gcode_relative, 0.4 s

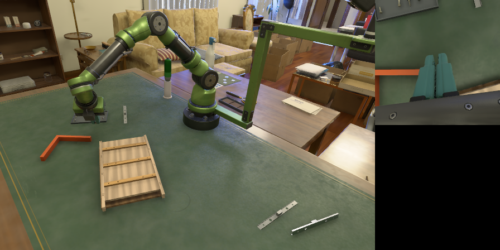R 426 -155 853, -29 -45 -85, -83 55 -1, 6. Camera 721 629 1331, -60 -60 -53, -73 69 5

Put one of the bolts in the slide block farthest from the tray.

G91 G1 X-0.7 Y81.6 Z9.3 A11.9 B-7.5 C1.7 S0.0
